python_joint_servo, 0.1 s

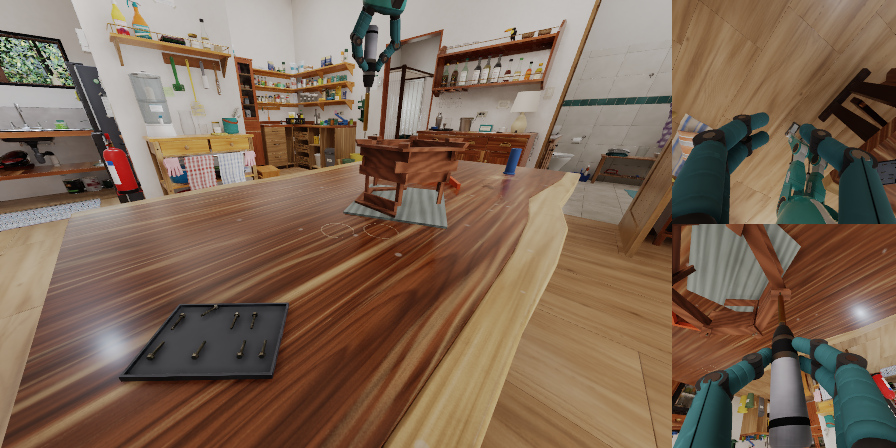R joints 120 96 -85 73 -88 83 123, 568 -564 353, 39 -17 -90, 49 87 5, 20, tips 0 -19 145, 12 17 146, -12 18 146. L joints 56 105 -20 89 105 -104 133, 419 524 291, 0 0 -100, 55 -83 0, 33, tips 0 26 146, 12 -24 147, -12 -24 146. Torso joints 426. Base. Head -44 25. Camera 168 -64 233, 65 -63 -42, -70 -72 0
right.servo_j([2.103, 1.684, -1.477, 1.282, -1.529, 1.442, 2.151])
right.gripper.move(0.020)
right.move_thumb(0.000, -0.019, 0.145)
right.move_index(0.012, 0.017, 0.146)
right.move_middle(-0.012, 0.018, 0.146)
left.servo_j([0.976, 1.836, -0.350, 1.545, 1.826, -1.817, 2.328])
left.gripper.move(0.033)
left.move_thumb(0.000, 0.026, 0.146)
left.move_index(0.012, -0.024, 0.147)
left.move_middle(-0.012, -0.024, 0.146)
torso.move(0.426)
base.move(0.000, 0.000, 0.000)
head.move(-0.769, 0.435)

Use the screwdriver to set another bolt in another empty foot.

right.servo_j([2.096, 1.689, -1.478, 1.294, -1.529, 1.435, 2.158])
right.gripper.move(0.005)
right.move_thumb(0.000, 0.006, 0.133)
right.move_index(0.012, 0.000, 0.140)
right.move_middle(-0.012, -0.003, 0.137)
left.servo_j([0.975, 1.837, -0.350, 1.544, 1.828, -1.815, 2.327])
